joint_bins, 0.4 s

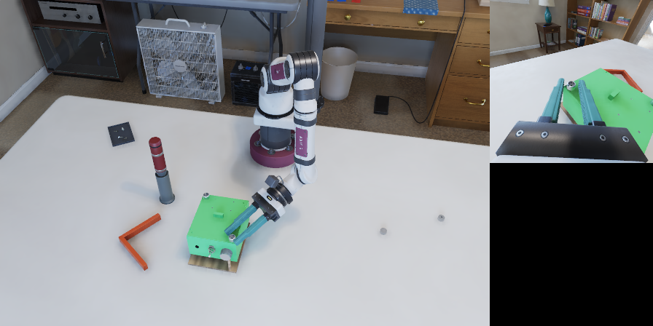R joints -25 48 124 -135 79 -30, 462 -16 873, 73 -60 -33, -64 -77 0, 29. Camera 1150 214 1787, -71 -20 -68, -24 97 -3

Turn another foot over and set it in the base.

128 122 130 130 126 125 90
